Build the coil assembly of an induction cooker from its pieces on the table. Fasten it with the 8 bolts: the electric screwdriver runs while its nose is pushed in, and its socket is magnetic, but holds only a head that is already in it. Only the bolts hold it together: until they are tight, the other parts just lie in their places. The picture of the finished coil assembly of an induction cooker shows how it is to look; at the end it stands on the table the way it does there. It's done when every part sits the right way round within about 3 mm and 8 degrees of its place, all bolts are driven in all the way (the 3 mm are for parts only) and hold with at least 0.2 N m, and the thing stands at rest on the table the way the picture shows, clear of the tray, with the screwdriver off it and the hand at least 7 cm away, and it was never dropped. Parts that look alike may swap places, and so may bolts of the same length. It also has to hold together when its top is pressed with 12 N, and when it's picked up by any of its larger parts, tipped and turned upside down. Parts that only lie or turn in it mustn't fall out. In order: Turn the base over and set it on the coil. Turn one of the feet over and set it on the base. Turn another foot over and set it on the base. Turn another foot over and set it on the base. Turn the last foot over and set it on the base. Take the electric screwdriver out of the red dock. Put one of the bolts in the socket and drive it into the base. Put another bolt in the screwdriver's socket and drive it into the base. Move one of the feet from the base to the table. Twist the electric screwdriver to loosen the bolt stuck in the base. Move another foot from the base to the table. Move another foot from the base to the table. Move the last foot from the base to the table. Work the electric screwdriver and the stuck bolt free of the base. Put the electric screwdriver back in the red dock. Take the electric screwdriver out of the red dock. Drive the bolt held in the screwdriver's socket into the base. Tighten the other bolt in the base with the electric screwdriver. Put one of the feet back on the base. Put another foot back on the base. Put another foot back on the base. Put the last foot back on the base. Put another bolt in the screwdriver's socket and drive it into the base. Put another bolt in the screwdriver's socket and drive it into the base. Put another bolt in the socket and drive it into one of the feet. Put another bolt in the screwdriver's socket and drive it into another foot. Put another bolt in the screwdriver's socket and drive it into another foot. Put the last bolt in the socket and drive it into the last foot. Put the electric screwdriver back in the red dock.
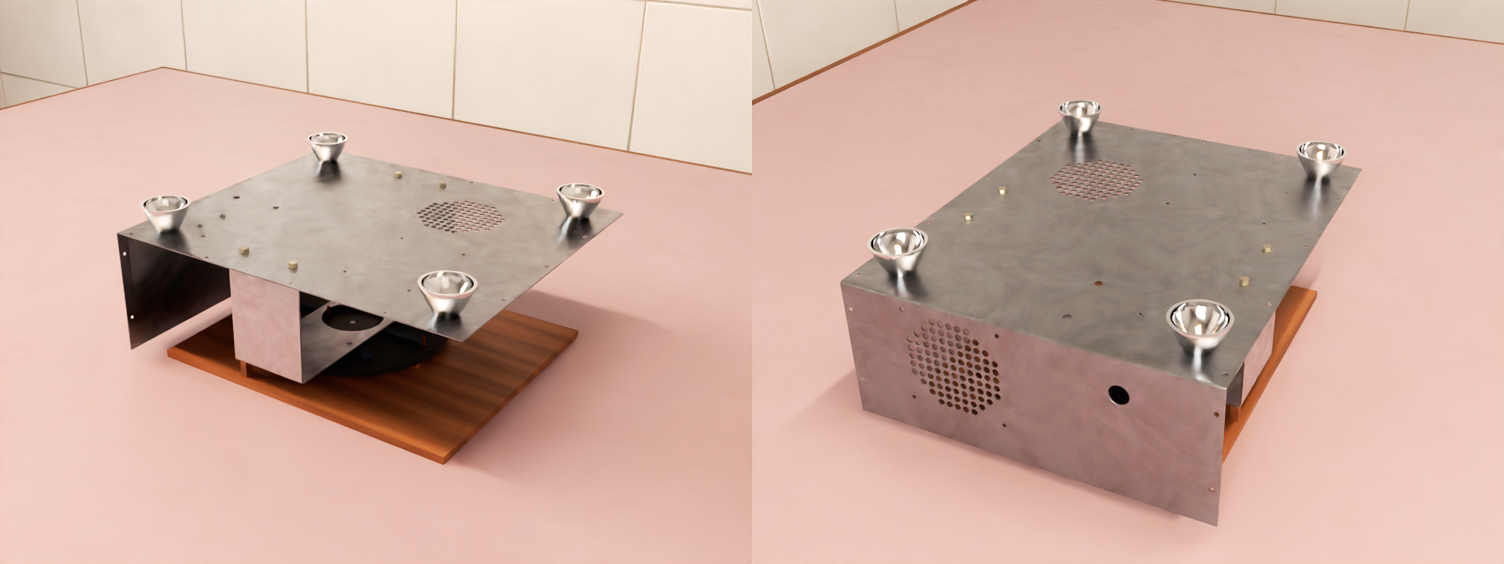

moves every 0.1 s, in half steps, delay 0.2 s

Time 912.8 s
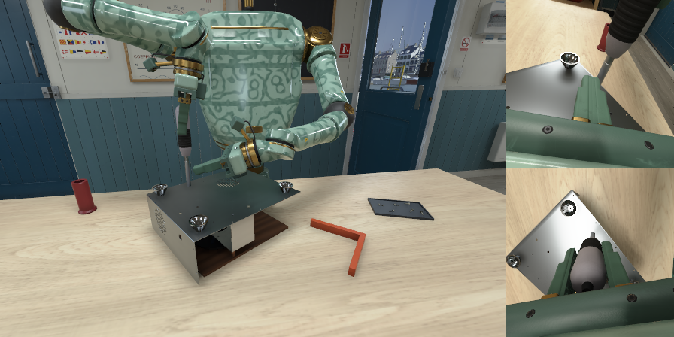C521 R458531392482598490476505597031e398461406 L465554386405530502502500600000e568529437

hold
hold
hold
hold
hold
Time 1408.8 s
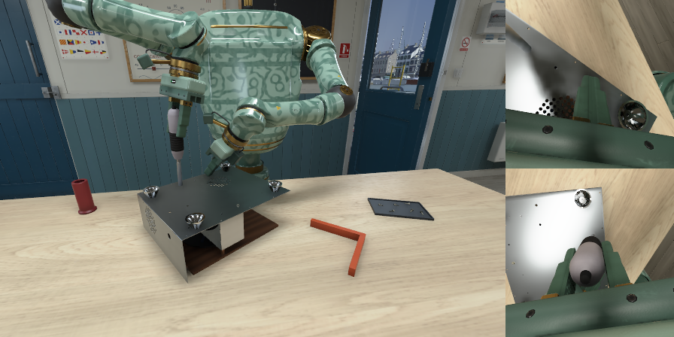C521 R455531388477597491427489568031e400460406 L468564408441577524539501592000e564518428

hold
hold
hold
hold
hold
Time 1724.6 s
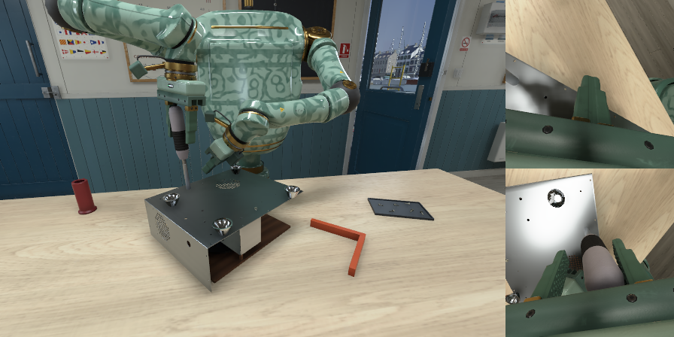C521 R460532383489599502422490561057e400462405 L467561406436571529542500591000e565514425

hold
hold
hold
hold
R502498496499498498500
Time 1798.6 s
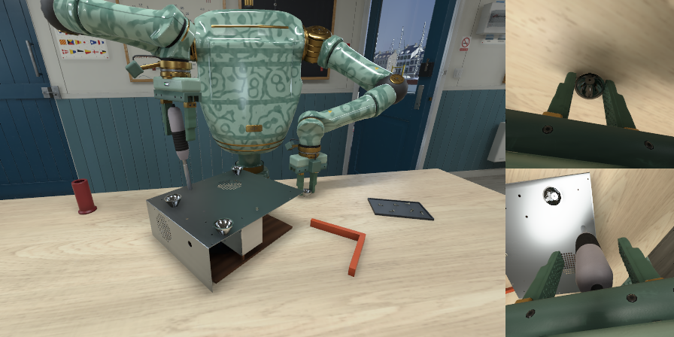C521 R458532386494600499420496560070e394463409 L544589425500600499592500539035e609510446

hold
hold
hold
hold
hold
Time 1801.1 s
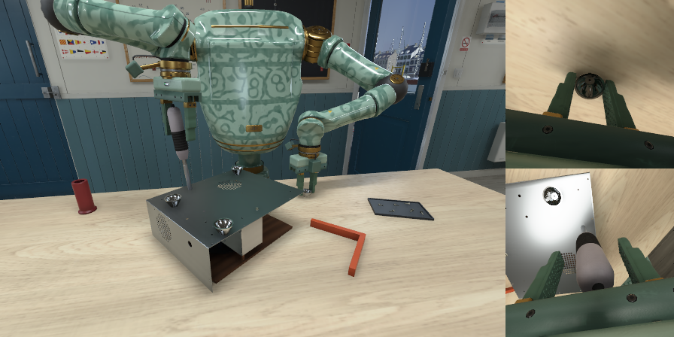C521 R458532386494600499420496560070e394463409 L544589425500600499592500539035e609510446

hold
hold
hold
hold
hold
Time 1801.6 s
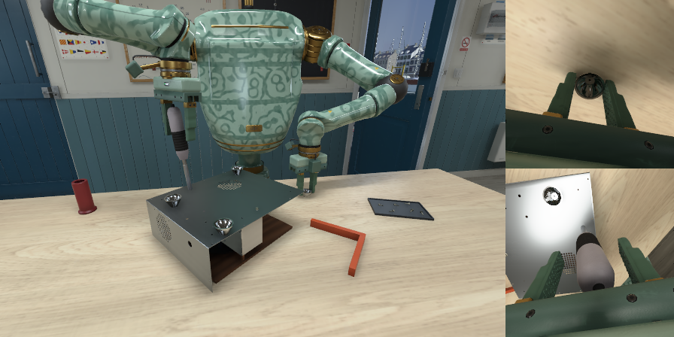C521 R458532386494600499420496560070e394463409 L544589425500600499592500539035e609510446

hold
hold
hold
hold
hold
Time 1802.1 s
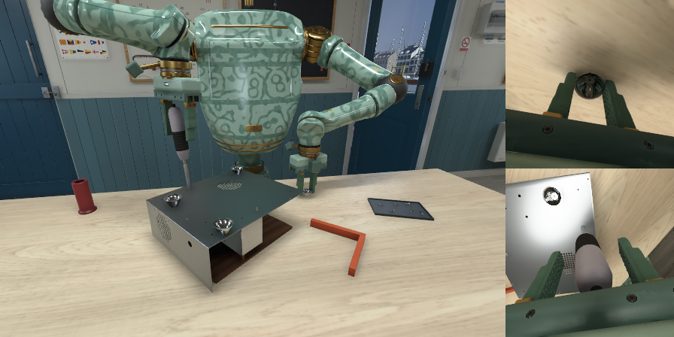C521 R458532386494600499420496560070e394463409 L544589425500600499592500539035e609510446

hold
hold
hold
hold
hold
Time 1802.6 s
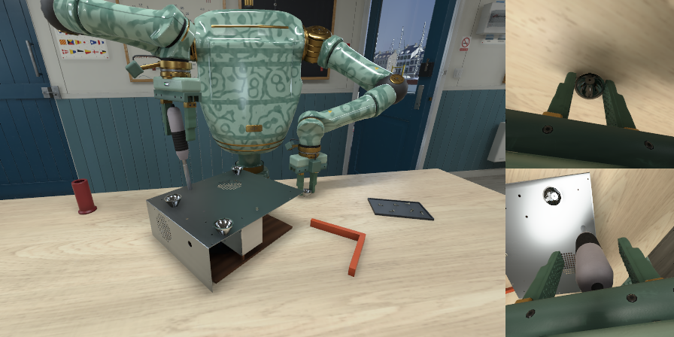C521 R458532386494600499420496560070e394463409 L544589425500600499592500539035e609510446

hold
hold
hold
hold
L501500502500500500519
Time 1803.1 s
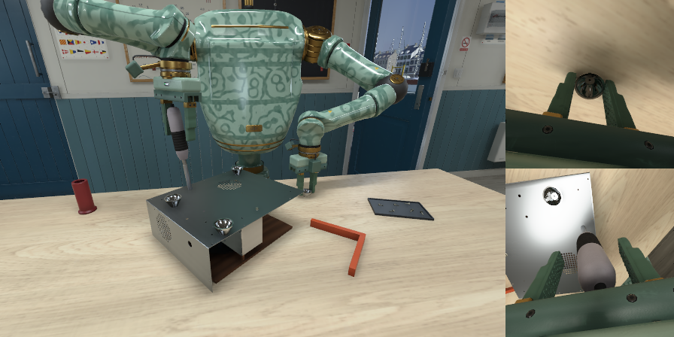C521 R458532386494600499420496560070e394463409 L544589425500600499592500539035e609510446

hold
hold
hold
L500496500
L499484498
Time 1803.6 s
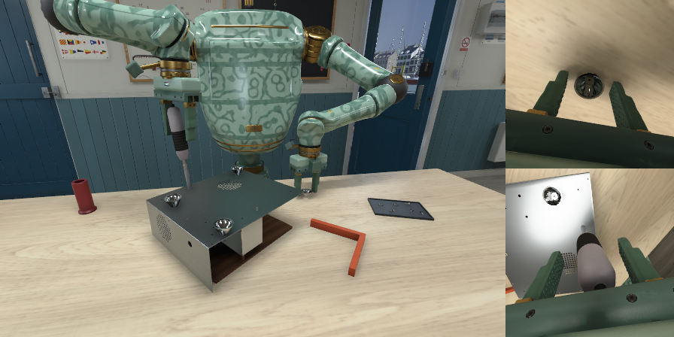C521 R458532386494600499420496560070e394463409 L544589425500600499592500539054e609510446

L498470497500500500460
L490458492501498502460
L481452476501496502464
L465452453504492502500
L456456438508488505500
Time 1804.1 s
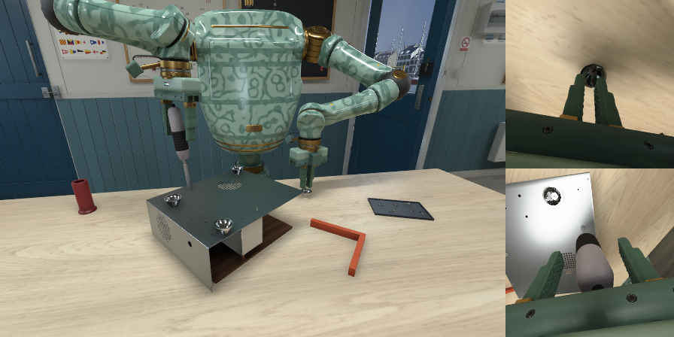C521 R458532386494600499420496560070e394463409 L541579421499600500591501541014e609505443

L452452431506486506500
L451448429506486506500
R501498502 L452446424506486506500
L454446423506486506500
L455446424507486503500
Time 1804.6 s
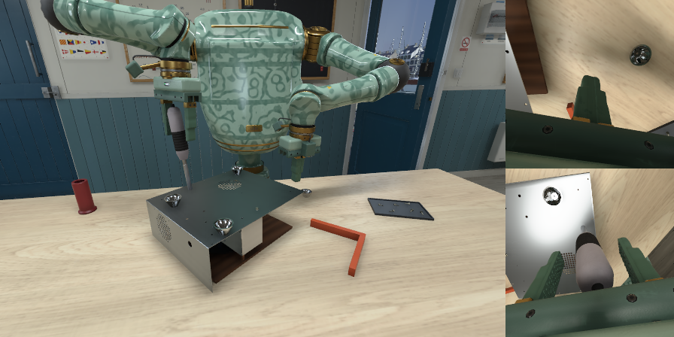C521 R458532386494600499420496560070e394463409 L528566401493600506585503553000e597498429

L455450424507486503500
L452452424506486506500
L451464427506486506500
L457496432507486503500
L465524442505488501500
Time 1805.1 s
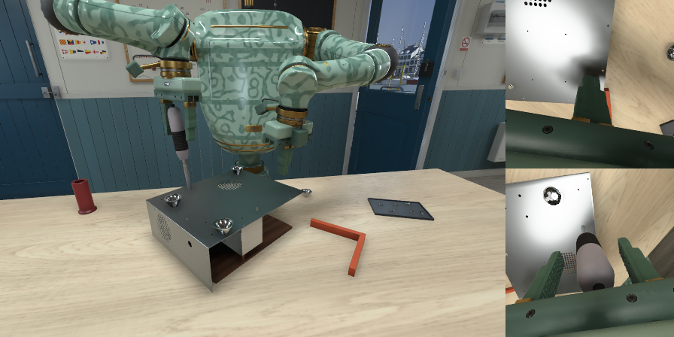C521 R458532386494600499420496560070e394463409 L515554380488599512576501564000e580491419

L475536462502492503500
L486536480499494503500
L496532493
L499524498
L498512501
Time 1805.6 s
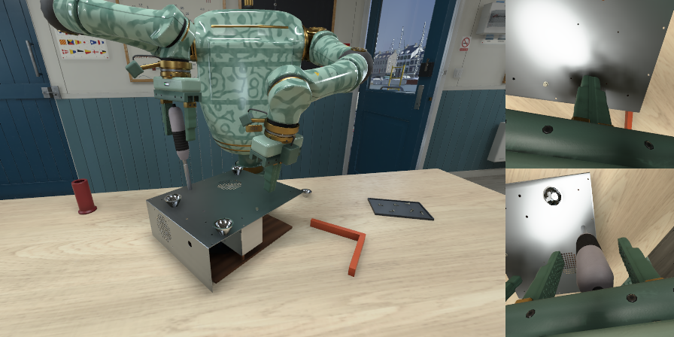C521 R458532386494600499420496560070e394463409 L510562372486598514572500569000e566495417

hold
hold
hold
hold
L500500500
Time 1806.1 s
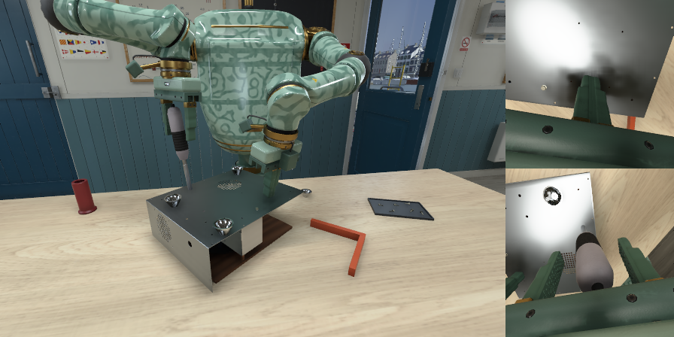C521 R458532386494600499420496560070e394463409 L510564372486598513573501569000e566496417

hold
L499502503
L499504503
L501506502
L500504500
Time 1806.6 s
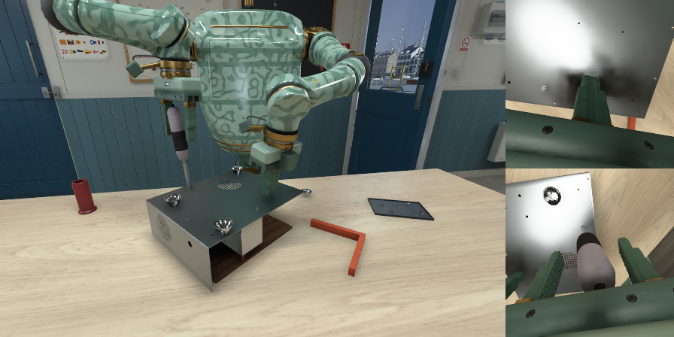C521 R458532386494600499420496560070e394463409 L510564372486598514573501569000e566497417

L498502501
L498502501
hold
L500504500
hold
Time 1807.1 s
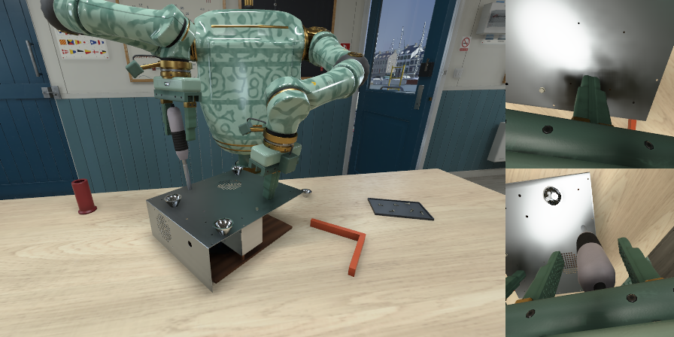C521 R458532386494600499420496560070e394463409 L510565372486598513572501569000e565497417

L500506500
hold
L499506503
hold
hold
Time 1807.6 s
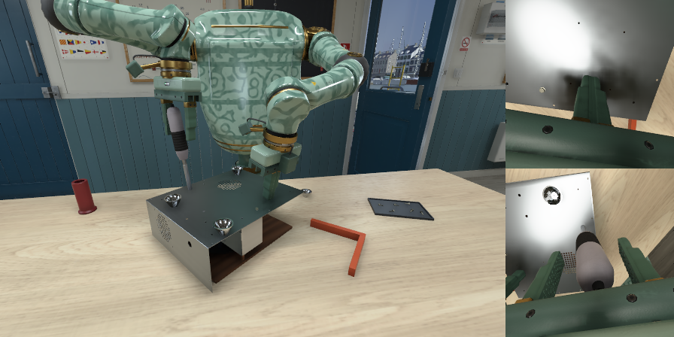C521 R458532386494600499420496560070e394463409 L510565372486598513572501569000e565497417

hold
hold
hold
hold
hold
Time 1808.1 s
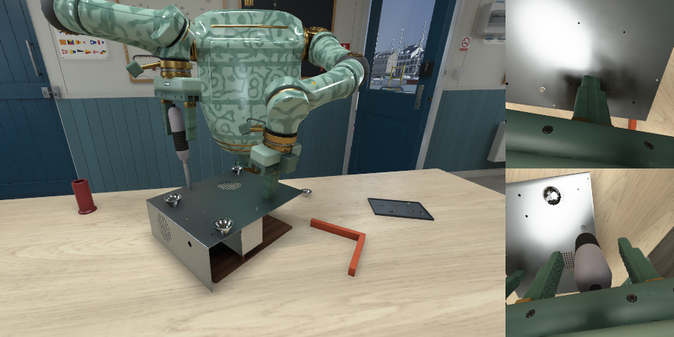C521 R458532386494600499420496560070e394463409 L510565372486598513572501569000e565497417

L499508503
L499510503
L499512503
L499514503
hold
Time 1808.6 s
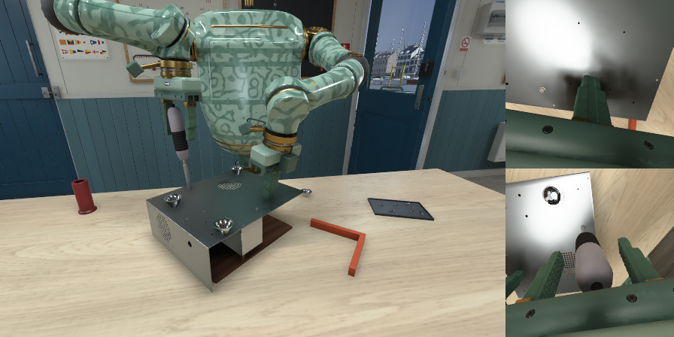C521 R458532386494600499420496560070e394463409 L510565372486598513572501569000e565497417

hold
hold
hold
hold
hold
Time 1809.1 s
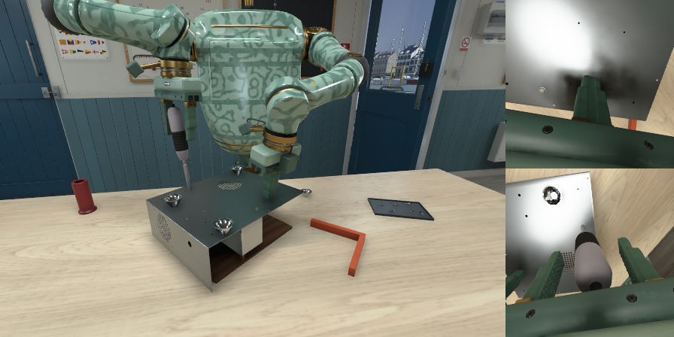C521 R458532386494600499420496560070e394463409 L510565372486598513572501569000e565497417

hold
hold
L500514504
hold
hold
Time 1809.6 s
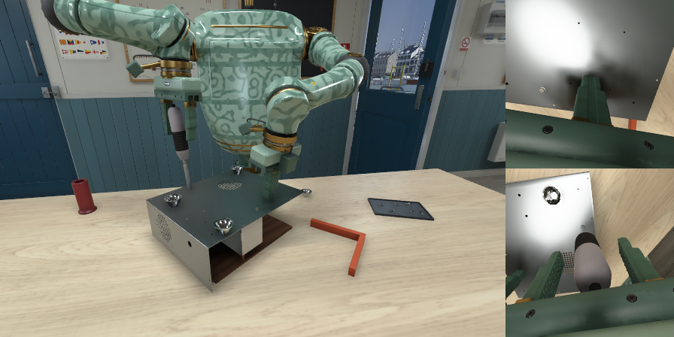C521 R458532386494600499420496560070e394463409 L510565372486598513572501569000e565497417

hold
hold
hold
hold
hold
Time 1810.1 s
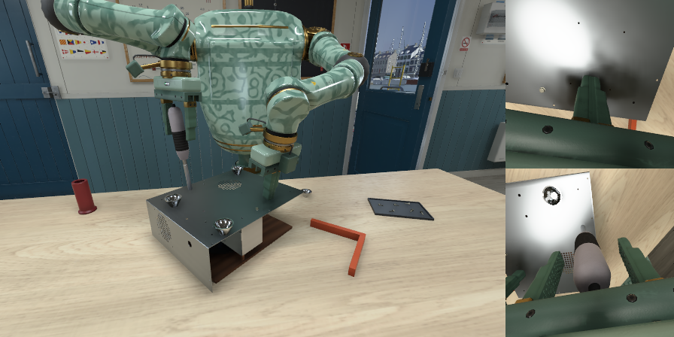C521 R458532386494600499420496560070e394463409 L510565372486598513572501569000e566497417

hold
hold
hold
hold
hold
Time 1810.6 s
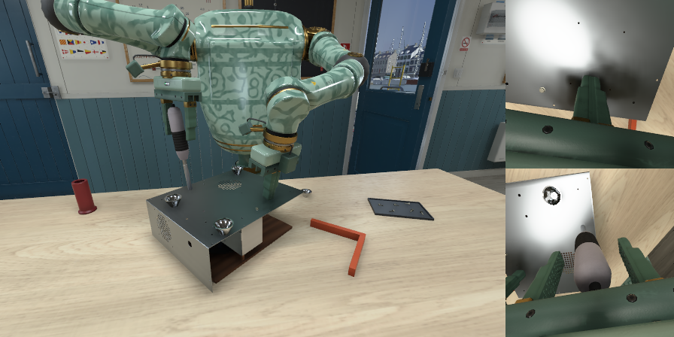C521 R458532386494600499420496560070e394463409 L510565372486598513572501569000e566497417

hold
hold
hold
hold
hold
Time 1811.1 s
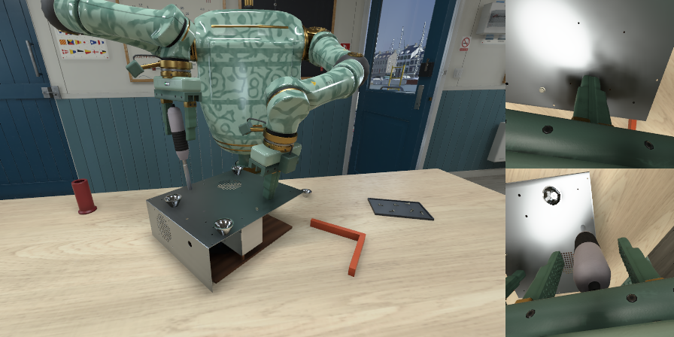C521 R458532386494600499420496560070e394463409 L510565372486598513572501569000e566497417

hold
hold
hold
hold
hold
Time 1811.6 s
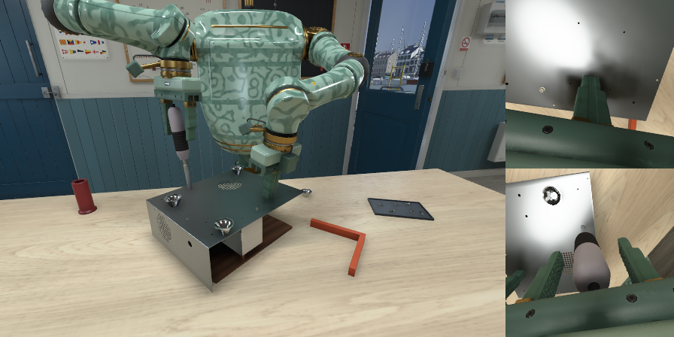C521 R458532386494600499420496560070e394463409 L510565372486598513572501569000e566497417

hold
hold
R499500498500500500476
hold
hold
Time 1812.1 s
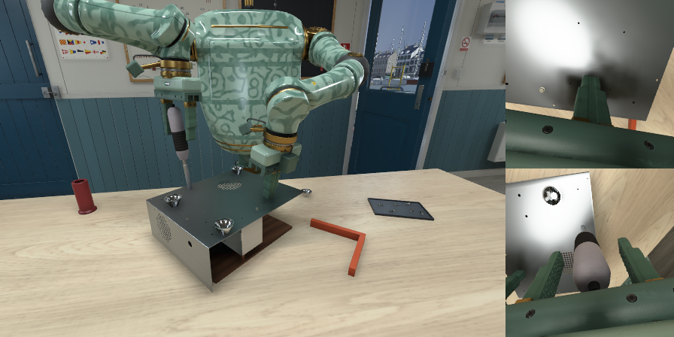C521 R458532386494600499420496560046e394463409 L510565372486598513572501569000e566497417

hold
R502500499500498500500
R502502499499494498500
R501502497498486497500
R500504496499478494500
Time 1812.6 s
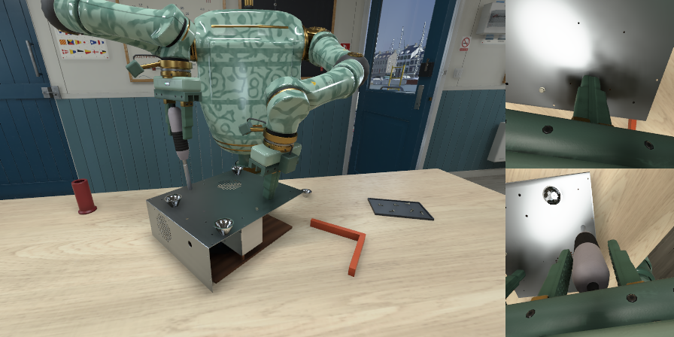C521 R458532386495600498419497559046e394463409 L510565372486598513572501569000e566497417

R500504493498472492500
R501506495496468493500
R501506495495466491500
R501504495495468491500
R501502497496474493500
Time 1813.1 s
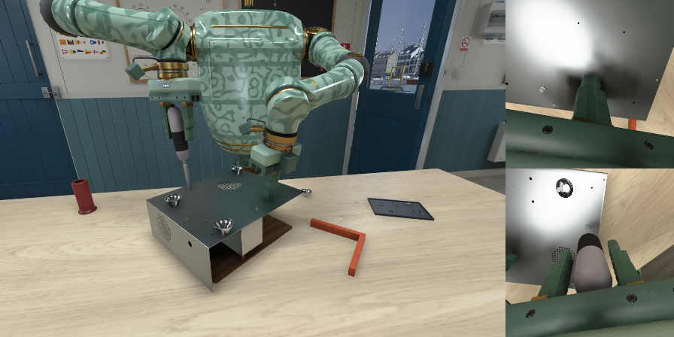C521 R459533385503600495406504535046e390464411 L510565372486598513572501569000e566497417

R502502499498482497500
R499502498499490498500
R499502498
hold
hold
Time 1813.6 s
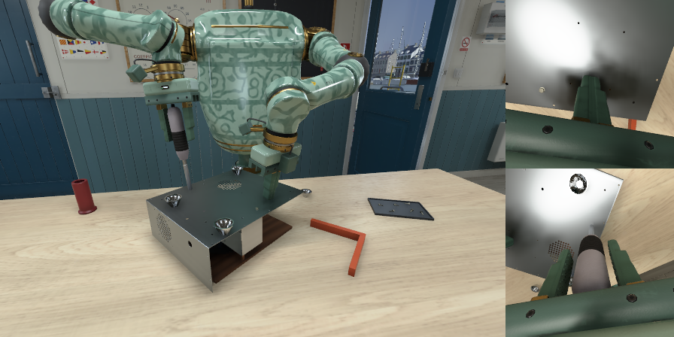C521 R459534384507600493402508520046e388464413 L510565372486598513572501569000e566497417

hold
hold
hold
hold
hold
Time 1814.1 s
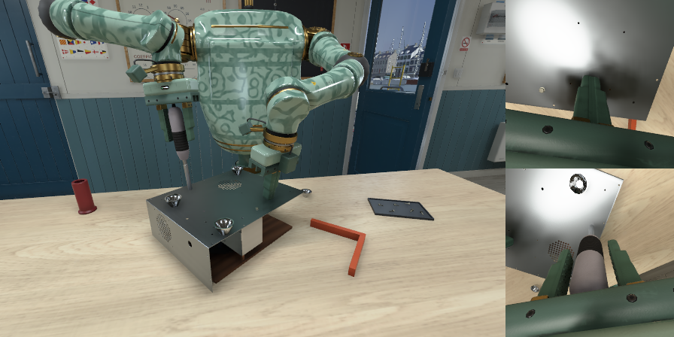C521 R459534384507600493402508520046e388464413 L510565372486598513572501569000e566497417

hold
hold
hold
hold
hold
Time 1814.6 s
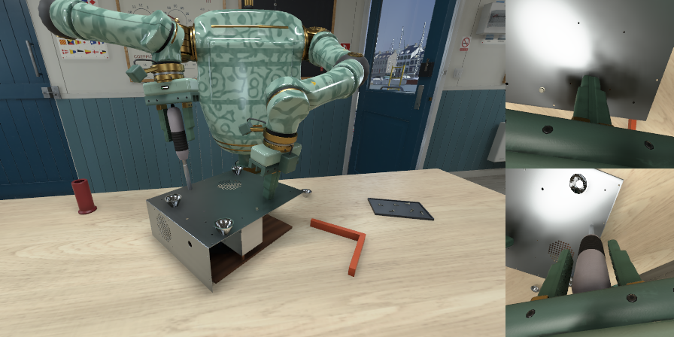C521 R459534384507600493402508520046e388464413 L510565372486598513572501569000e566497417

hold
hold
hold
hold
hold
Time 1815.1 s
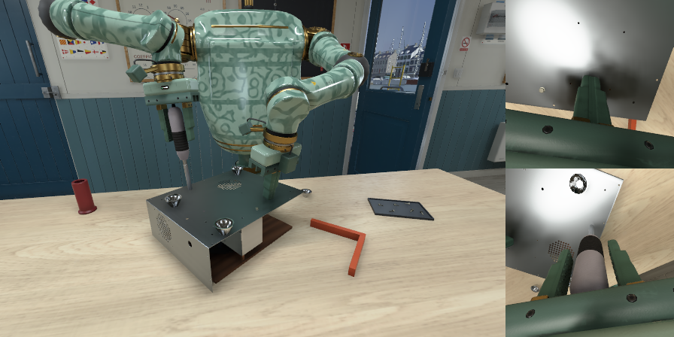C521 R459534384507600493402508520046e388464413 L510565372486598513572501569000e566497417

hold
hold
hold
hold
hold
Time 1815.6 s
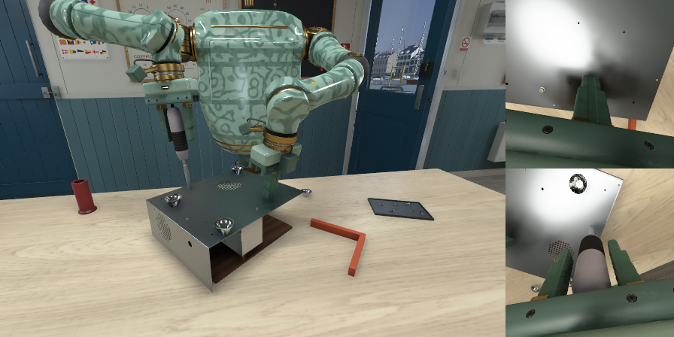C521 R459534384507600493402508520046e388464413 L510565372486598513572501569000e566497417

hold
hold
hold
hold
hold
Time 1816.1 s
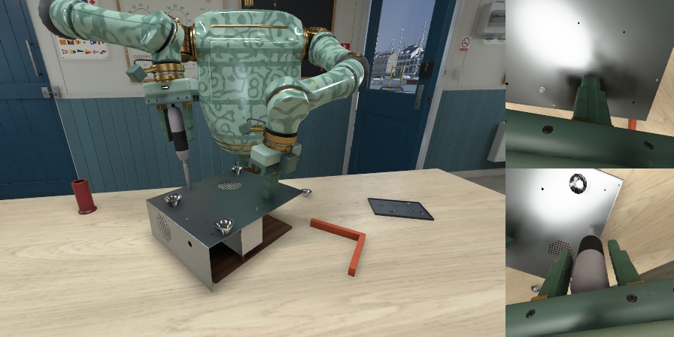C521 R459534384507600493402508520046e388464413 L510565372486598513572501569000e565497417

hold
hold
hold
R499498498501500497500
R497498499502500496500
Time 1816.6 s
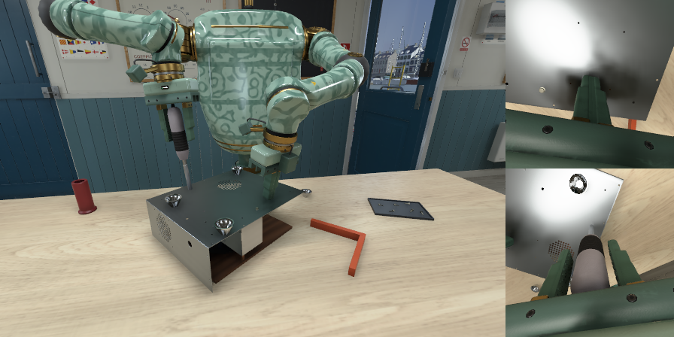C521 R459534384507600493402508520046e388464413 L510565372486598513572501569000e566497417

hold
R500500500500500500491
hold
R500500500500500500491
hold
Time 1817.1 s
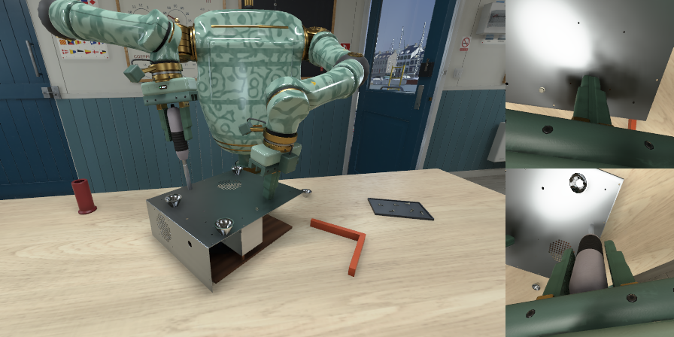C521 R458533384509599494403510520032e387465414 L510565372486598513572501569000e566497417

R503500498502500499491
hold
R502500499499500498500
hold
hold
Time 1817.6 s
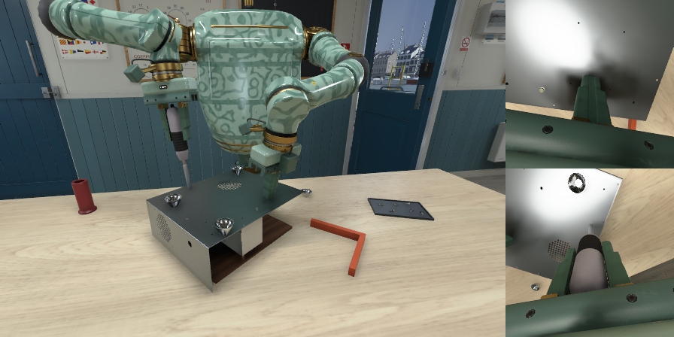C521 R458533384508600495403509521031e388464413 L510565372486598513572501569000e566497417

hold
hold
Re497518502
hold
hold
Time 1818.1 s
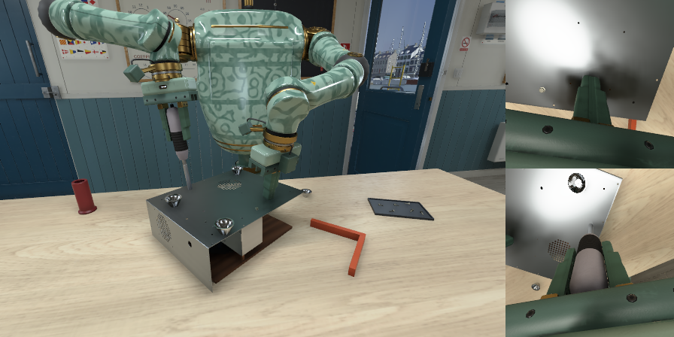C521 R458533385508600495403509521031e387466413 L510565372486598513572501569000e565497417

hold
hold
hold
hold
hold
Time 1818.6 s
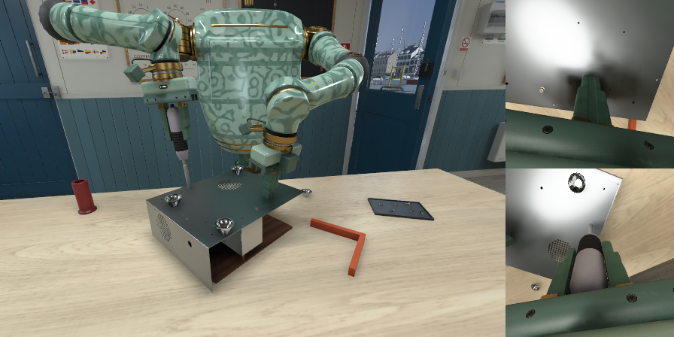C521 R458533385508600495403509521031e387467414 L510565372486598513572501569000e565497418

hold
hold
hold
hold
hold
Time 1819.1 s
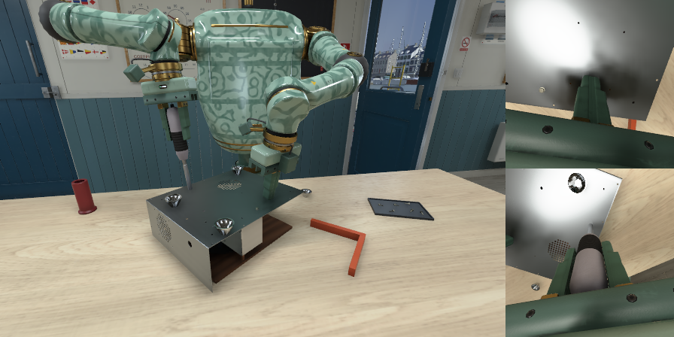C521 R458533384508600495403509520032e387467413 L510565372486598513572501569000e565497418

hold
hold
hold
hold
hold
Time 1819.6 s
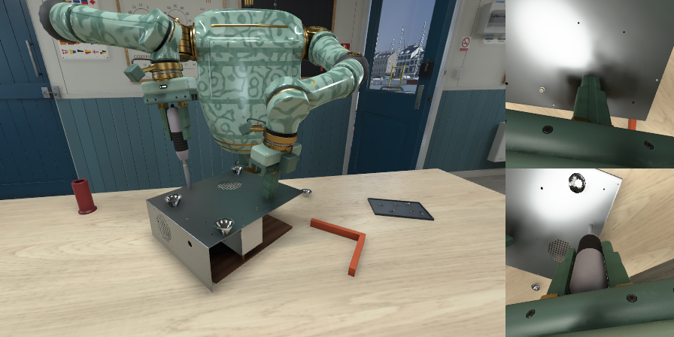C521 R458533384508600495403509521031e387467414 L510565372486598513572501569000e565497418

hold
hold
hold
hold
hold
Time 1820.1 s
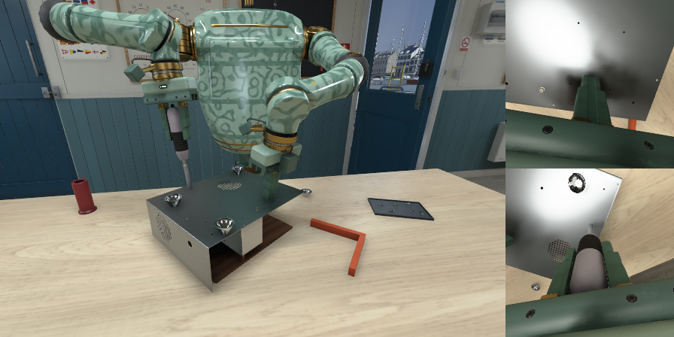C521 R458533385508600495403509521031e387467413 L510565372486598513572501569000e565497418

hold
hold
hold
hold
hold
